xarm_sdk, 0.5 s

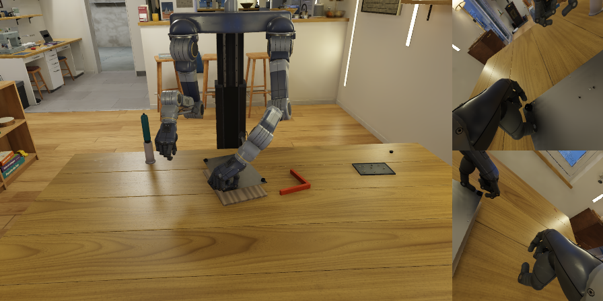R 403 -261 112, 0 0 -100, 99 -15 0, 15, tips 17 26 107, 17 67 108, 6 44 74, -10 40 66, -22 39 60. L 562 -65 58, -3 -6 -100, -22 97 -5, 15, tips 18 -26 106, 17 -68 108, 6 -44 74, -10 -40 66, -21 -39 60. Base. Camera 1495 -88 677, -90 3 -44, 4 100 -2
right.set_servo_cartesian([402.9, -261.2, 111.9, 179.9, 0.1, 81.5])
right.set_gripper_position(130)
right.move_thumb(17.5, 25.8, 106.5)
right.move_index(17.2, 67.3, 107.9)
right.move_middle(6.5, 43.8, 74.5)
right.move_ring(-9.8, 39.9, 66.1)
right.move_little(-21.5, 38.9, 59.6)
left.set_servo_cartesian([562.0, -64.6, 58.2, -177.3, -2.6, -167.5])
left.set_gripper_position(132)
left.move_thumb(17.5, -26.0, 106.4)
left.move_index(17.2, -68.0, 107.5)
left.move_middle(6.5, -43.8, 74.4)
left.move_ring(-10.4, -39.9, 66.2)
left.move_little(-21.0, -39.2, 59.5)
base.move(0.0, 0.0, 0.0)

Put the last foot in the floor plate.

right.set_servo_cartesian([402.8, -261.0, 112.0, 179.9, 0.1, 81.5])
right.set_gripper_position(135)
right.move_thumb(17.4, 25.4, 107.0)
right.move_index(17.1, 67.8, 107.1)
right.move_middle(6.2, 43.9, 74.0)
right.move_ring(-9.9, 39.9, 65.8)
right.move_little(-21.5, 39.4, 59.1)
left.set_servo_cartesian([573.7, -54.0, 90.8, -177.2, -2.5, -167.4])
left.set_gripper_position(131)
left.move_thumb(17.5, -26.6, 106.6)
left.move_index(17.0, -67.6, 107.6)
left.move_middle(6.5, -43.5, 74.1)
left.move_ring(-10.4, -40.4, 65.4)
left.move_little(-21.0, -39.1, 59.3)
base.move(0.0, -0.1, 0.0)
